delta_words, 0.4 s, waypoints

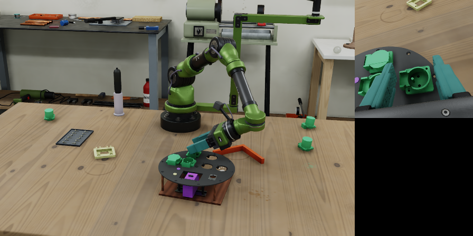R 59 606 1322, -83 50 25, 30 1 96, 55. Camera 1466, 0 36 93, 100 -1 0

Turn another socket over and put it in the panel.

R right 105 up 19 away 44 tipaway 9 cw 1 tipright 20 close 8
